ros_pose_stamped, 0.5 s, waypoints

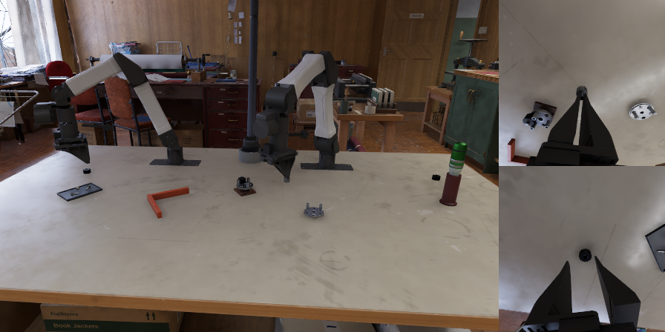R 188 -592 53, 2 1 -100, 88 47 2, 44. L 307 140 63, 1 -2 -100, 74 67 0, 7. Camera 1361 104 476, -94 -8 -35, -8 100 0
right_pose: {position: {x: 0.1881, y: -0.5925, z: 0.0526}, orientation: {x: 0.517, y: 0.856, z: 0.010, w: 0.005}}
right_gripper: {position: 0.0440}
left_pose: {position: {x: 0.3067, y: 0.1402, z: 0.0628}, orientation: {x: 0.406, y: 0.914, z: -0.006, w: 0.007}}
left_gripper: {position: 0.0066}

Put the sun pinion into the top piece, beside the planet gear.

left_pose: {position: {x: 0.3167, y: 0.0565, z: 0.1000}, orientation: {x: 0.385, y: 0.923, z: -0.007, w: 0.011}}
left_gripper: {position: 0.0000}
